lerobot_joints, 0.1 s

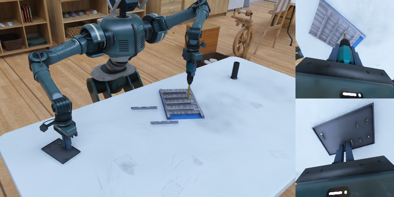R joints 72 80 -88 79 -90 73 79, 411 -554 775, 1 0 -100, -99 -17 -1, 7. L joints 124 30 -120 98 -62 77 -43, 463 135 969, 1 0 -100, 99 -17 1, 33. Torso joints 315. Base. Camera 1356 -874 1575, -67 54 -50, 62 79 3
{"right_j1.pos": 72.0, "right_j2.pos": 79.5, "right_j3.pos": -88.4, "right_j4.pos": 78.7, "right_j5.pos": -89.9, "right_j6.pos": 73.4, "right_j7.pos": 79.4, "right_grip.pos": 7, "left_j1.pos": 124.1, "left_j2.pos": 30.1, "left_j3.pos": -119.9, "left_j4.pos": 97.8, "left_j5.pos": -62.0, "left_j6.pos": 76.5, "left_j7.pos": -42.9, "left_grip.pos": 30, "t1.pos": 315.2, "forward.pos": 0.0, "left.pos": 0.0, "turn_left.pos": 0.0}

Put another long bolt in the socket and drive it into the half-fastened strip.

{"right_j1.pos": 71.9, "right_j2.pos": 79.6, "right_j3.pos": -88.5, "right_j4.pos": 78.7, "right_j5.pos": -89.9, "right_j6.pos": 73.3, "right_j7.pos": 79.3, "right_grip.pos": 0, "left_j1.pos": 124.0, "left_j2.pos": 30.2, "left_j3.pos": -119.9, "left_j4.pos": 97.8, "left_j5.pos": -62.0, "left_j6.pos": 76.5, "left_j7.pos": -43.0, "left_grip.pos": 0, "t1.pos": 315.0, "forward.pos": -0.1, "left.pos": 0.0, "turn_left.pos": 0.0}
